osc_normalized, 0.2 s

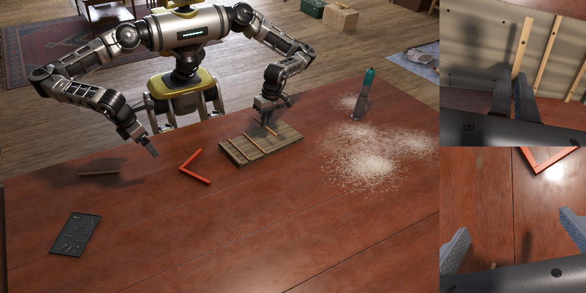R 336 -273 139, -8 36 -93, 98 20 0, 110. L 357 179 85, 2 -10 -100, 10 -99 10, 6. Base. Camera 1241 -427 880, -69 32 -65, 43 90 -1

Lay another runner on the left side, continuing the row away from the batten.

[-0.084, -0.249, -0.101, -0.077, -0.088, 0.463, -1.00, -0.005, 0.107, -0.113, 0.104, 0.020, 0.028, 1.00, 0.000, 0.000, 0.000]
